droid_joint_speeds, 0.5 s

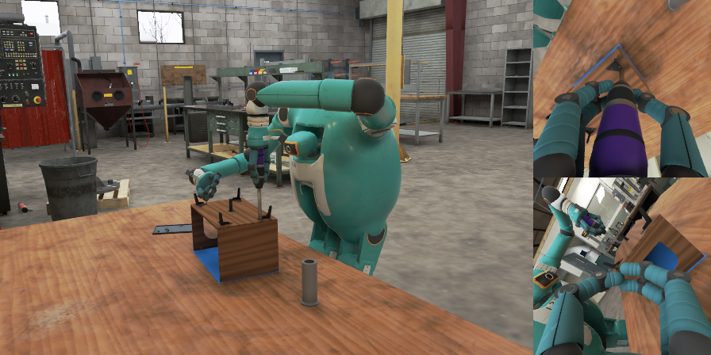R joints 12 52 -14 96 -38 63 -131, 395 -194 940, 17 98 0, 61 -11 -79, 0, tips 0 -6 128, 12 6 131, -12 3 129. L joints 96 67 -72 110 -78 89 105, 426 180 1043, 2 -3 -100, 76 65 0, 21, tips 0 19 144, 12 -20 146, -12 -17 146. Torso joints 484. Base. Camera 1099 1338 1319, -51 -84 -20, -85 52 -3

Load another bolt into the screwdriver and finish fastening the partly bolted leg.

[-0.01, 0.00, 0.00, 0.00, 0.00, 0.00, 0.00, 1.00, 0.000, 0.000, 0.000, 0.000, 0.000, 0.000, 0.000, 0.000, 0.000, 0.12, 0.00, 0.07, -0.07, 0.12, 0.13, -0.02, 0.95, 0.000, 0.000, 0.000, 0.000, 0.000, 0.000, 0.000, 0.000, 0.000, 0.001, 0.000, 0.000, 0.000]
